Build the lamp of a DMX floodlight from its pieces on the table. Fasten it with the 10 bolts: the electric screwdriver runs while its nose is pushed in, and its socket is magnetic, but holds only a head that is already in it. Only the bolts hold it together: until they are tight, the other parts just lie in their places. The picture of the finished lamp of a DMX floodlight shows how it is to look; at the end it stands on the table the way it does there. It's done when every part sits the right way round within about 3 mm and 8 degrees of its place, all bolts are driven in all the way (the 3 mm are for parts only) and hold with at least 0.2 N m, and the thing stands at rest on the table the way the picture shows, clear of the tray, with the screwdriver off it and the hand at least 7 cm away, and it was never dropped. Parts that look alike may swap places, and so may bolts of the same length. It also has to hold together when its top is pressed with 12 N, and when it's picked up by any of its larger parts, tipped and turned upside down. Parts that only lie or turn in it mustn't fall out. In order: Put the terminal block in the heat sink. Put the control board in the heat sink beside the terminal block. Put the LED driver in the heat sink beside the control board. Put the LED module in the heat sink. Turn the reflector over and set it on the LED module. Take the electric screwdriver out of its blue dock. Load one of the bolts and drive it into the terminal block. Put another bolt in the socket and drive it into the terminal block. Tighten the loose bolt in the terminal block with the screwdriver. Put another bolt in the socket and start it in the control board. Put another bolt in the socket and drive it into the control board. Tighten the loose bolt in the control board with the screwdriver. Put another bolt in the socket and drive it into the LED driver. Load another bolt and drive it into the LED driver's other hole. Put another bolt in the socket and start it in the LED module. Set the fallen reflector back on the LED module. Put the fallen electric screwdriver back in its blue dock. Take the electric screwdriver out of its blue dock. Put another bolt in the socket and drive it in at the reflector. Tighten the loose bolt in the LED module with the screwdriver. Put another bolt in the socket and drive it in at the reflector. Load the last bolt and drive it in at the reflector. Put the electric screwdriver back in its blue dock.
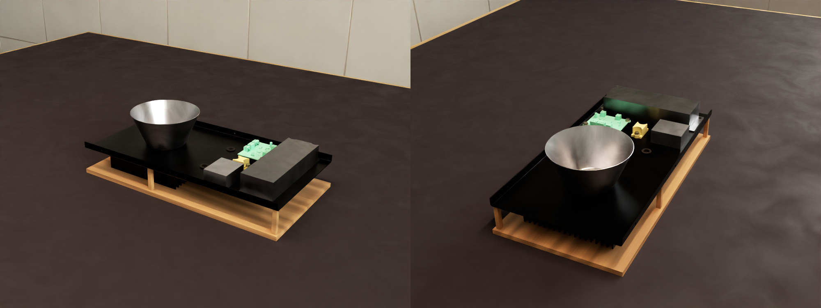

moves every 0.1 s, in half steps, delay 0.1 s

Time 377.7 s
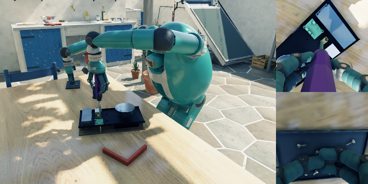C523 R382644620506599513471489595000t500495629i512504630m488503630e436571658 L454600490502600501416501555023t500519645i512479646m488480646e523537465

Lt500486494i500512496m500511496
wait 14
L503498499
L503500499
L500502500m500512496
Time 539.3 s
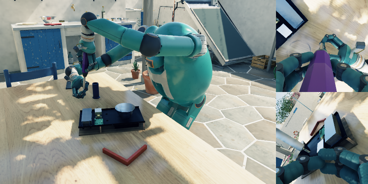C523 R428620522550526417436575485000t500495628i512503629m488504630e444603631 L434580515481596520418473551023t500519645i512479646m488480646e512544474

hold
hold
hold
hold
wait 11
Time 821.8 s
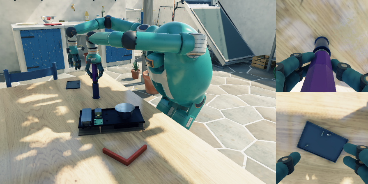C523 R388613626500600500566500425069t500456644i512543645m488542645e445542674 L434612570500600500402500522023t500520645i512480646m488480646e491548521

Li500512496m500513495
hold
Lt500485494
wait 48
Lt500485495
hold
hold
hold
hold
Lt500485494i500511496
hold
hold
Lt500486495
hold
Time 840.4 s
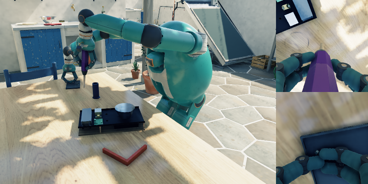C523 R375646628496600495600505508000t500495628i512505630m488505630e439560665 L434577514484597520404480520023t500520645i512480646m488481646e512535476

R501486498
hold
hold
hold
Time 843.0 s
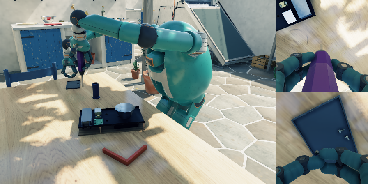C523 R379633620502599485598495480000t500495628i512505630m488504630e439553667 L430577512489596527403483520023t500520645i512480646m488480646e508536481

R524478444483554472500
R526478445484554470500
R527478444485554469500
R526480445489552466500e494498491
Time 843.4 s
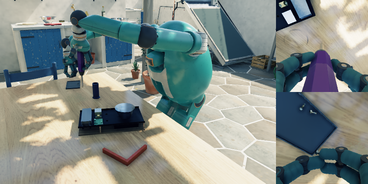C523 R385629609511595472582475449000t500495628i512505630m488504630e439554665 L430578512489596527403483520023t500520645i512480646m488480646e508537481

R526484445490550465500
R526484445489548462500
R526480443490548460500 L500492500
R527488444493548460500
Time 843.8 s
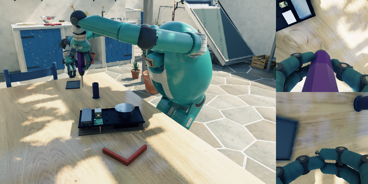C523 R391624596522587456544451425000t500495628i512505630m488504630e438555664 L430577512489596527403483520023t500520645i512480646m488480646e508537480

R527490444494546458500
R527492444493542455500
R526492443495542453500e493512481
R526494443497540453500
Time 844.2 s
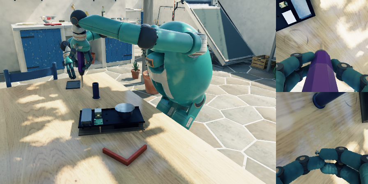C523 R397621583531576443500441420000t500495628i512505630m488504630e436558661 L430577512489596527403483520023t500520645i512480646m488480646e508537480

R527494444498538451500
R530500443499536447500e497536483
R528496442501534448500e500548486
R528498442502532446500e503556485
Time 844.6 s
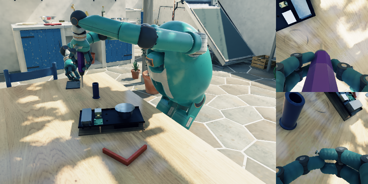C523 R404620571539563433456449426000t500495628i512505630m488504630e435562657 L430578512489596527403483520023t500520645i512480646m488480646e508537481

R528500442502530446500e504560483
R528502439503530444500e507564478
R528500439504526443500e509566472
R529500440505524441500e511566469 Li500511496
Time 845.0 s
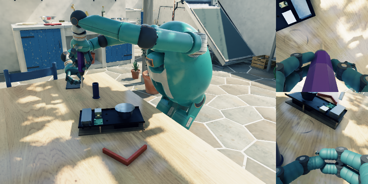C523 R410619558545547425425475439000t500495628i512505630m488504630e436574653 L430578512489596527403483520023t500520645i512480646m488480646e508537480

R529506440505522441500e513566465
R528500439505520441500e515560462
R529502440506516439500e518562454
R529502440506514439500
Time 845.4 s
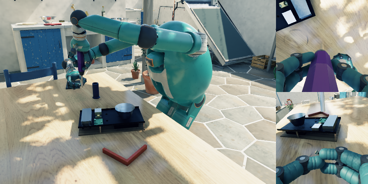C523 R416619545550530419413514452000t500495628i512505630m488504630e439588645 L430577512489596526403483520023t500520645i512480646m488480646e508537481

R530502439506510439500e518550450
R530502439507508438500e523550446
R528504442508506441500e526548445
R526500445507504445500
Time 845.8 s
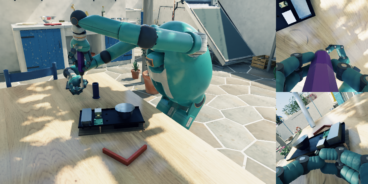C523 R422619533553513416423549459000t500495628i512504630m488504630e443599634 L430578512489596527403483520023t500520645i512480646m488480646e508537481

R521502457505502456500e522530455
R512500470504502472500
R507502486503500485500
R503500495
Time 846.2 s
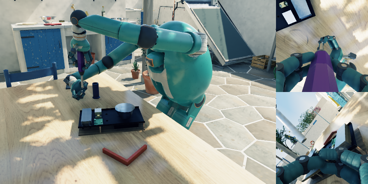C523 R427619523553498415445576464000t500495628i512504630m488504630e447605625 L430577512489596526403483520023t500520645i512480646m488480646e508537481

hold
R500500500500500500500
hold
hold
hold
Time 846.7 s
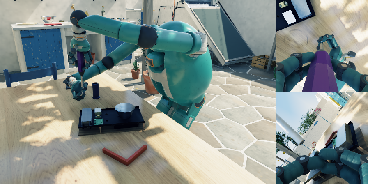C523 R427619522553497415448578465000t500495628i512504630m488504630e447606624 L430577512489596527403483520023t500520645i512480646m488480646e508537481

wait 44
L500498500501498498500
L500498500501494498500
L500500500501486496500
L499500502503474492500
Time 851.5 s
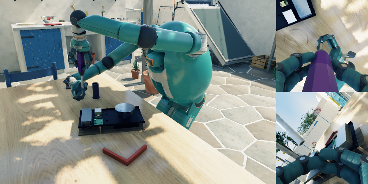C523 R427619522553497415448578465000t500495628i512504630m488504630e447606624 L430578512489596527403484518023t500520645i512480646m488480646e508537481

L498502503504468491500
L498502503504466491500
L499502502504470491500
L500500500504478493500
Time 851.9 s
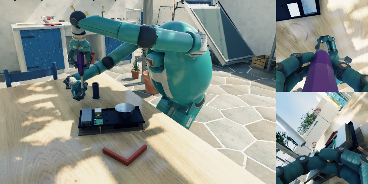C523 R427619522553497415448578465000t500495628i512504630m488504630e447606624 L430578512489596527401489499023t500520645i512480646m488480646e508537481

L500500500502486497500
hold
hold
hold
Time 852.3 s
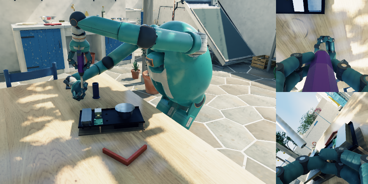C523 R427619522553497415448578465000t500495628i512504630m488504630e447606624 L429579513489596527401493485023t500520645i512480646m488480646e508537481

hold
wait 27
L500500500
L501506498
L502514494
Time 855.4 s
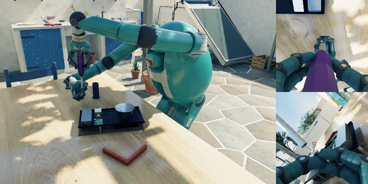C523 R427619522553497415448578465000t500495628i512504630m488504630e447606624 L429579513489596527401493485023t500520645i512480646m488480646e508537481

L502518494
L499518497
L500512500
L500506500
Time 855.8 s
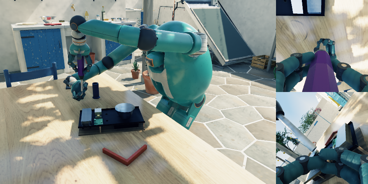C523 R427619522553497415448578465000t500495628i512504630m488504630e447606624 L429583512489596527401493485023t500520645i512480646m488480646e508539480

hold
L500500500
Rt500502499i500498499
L501498503
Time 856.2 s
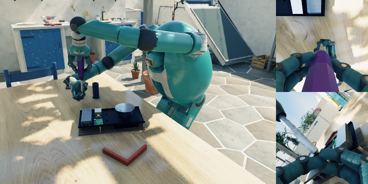C523 R427619522553497415448578465000t500495628i512504630m488504630e447606624 L429584512489596527401493485023t500520645i512480646m488481646e508540480

R500498500 L501498503
L499498502
R500498500506500502500m500498499 L499498502
R501500503514500504500t500502499
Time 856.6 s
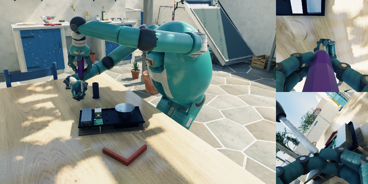C523 R427619522553497415448578465000t500495628i512504630m488504630e447606624 L429584512489596527401493485023t500520645i512480646m488481646e508540480

R499498504519500508500 L501500503
R498498503524500511500
R499496504528500511500
R499498504527500510500i500498499
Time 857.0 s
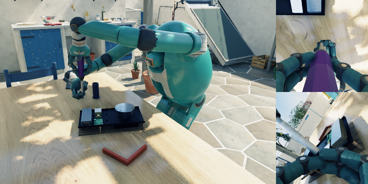C523 R427619522553514416443579477000t500495628i512505630m488504630e444602628 L429584512489596527401493485023t500520645i512480646m488481646e508540480

R501498503517500506500 L501492498
L502486497
L502482494
L501480496
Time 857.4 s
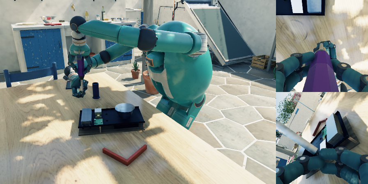C523 R427619523552525418440579486000t500495628i512504630m488504630e441597631 L429583512489596527401493485023t500520645i512480646m488481646e508539480

R500502500 L502480501
Rt500502499 L501480506
hold
L501494503
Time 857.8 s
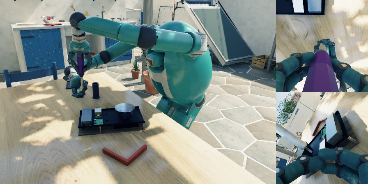C523 R427620523552524418440579486000t500496628i512503629m488504630e442597630 L430579512489596527401493485023t500520645i512480646m488481646e508537481

hold
hold
hold
hold
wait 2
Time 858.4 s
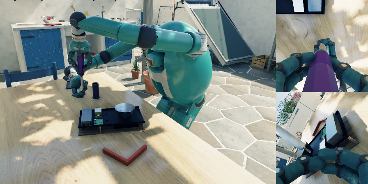C523 R427620523552524418440579486000t500496628i512503629m488504630e442597630 L430579512489596527401493485023t500520645i512480646m488481646e508537481

hold
hold
hold
hold
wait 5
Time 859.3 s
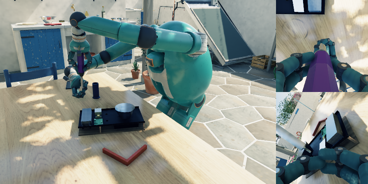C523 R427620523552524418440579486000t500496628i512503629m488504630e442597630 L430579512489596527401493485023t500520645i512480646m488481646e508537481

hold
hold
hold
hold
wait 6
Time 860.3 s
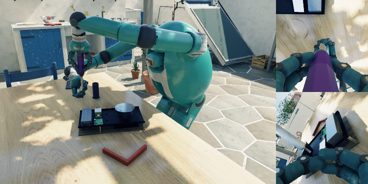C523 R427620523552524418440579486000t500496628i512503629m488504630e442597630 L430579512489596527401493485023t500520645i512480646m488481646e508537481

hold
hold
hold
hold
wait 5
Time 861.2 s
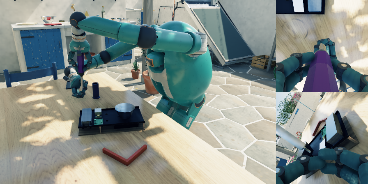C523 R427620523552524418440579486000t500496628i512503629m488504630e442597630 L430579512489596527401493485023t500520645i512480646m488481646e508537481

hold
hold
hold
hold
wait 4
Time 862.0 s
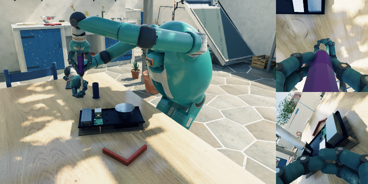C523 R427620523552524418440579486000t500496628i512503629m488504630e442597630 L430579512489596527401493485023t500520645i512480646m488481646e508537481

hold
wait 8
R498498503 L504498498
R492496512 L515500495497500498500
R484492528503500499500 L533502490494500498500
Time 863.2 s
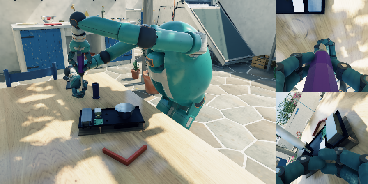C523 R427619523552524418440579486000t500496628i512503629m488504630e442597631 L430579512489596527401493485023t500520645i512480646m488481646e508537481

R474488550508502498500t500498500i500503500m500502500 L558504485491500496500
R469488570516504494500t500492501i500507501m500506501 L578508479489500495500
R468494586532508487500t500490502i500510501m500509501 L593510475487500494500
R469502595544512483500t500492501 L600512472486500493500
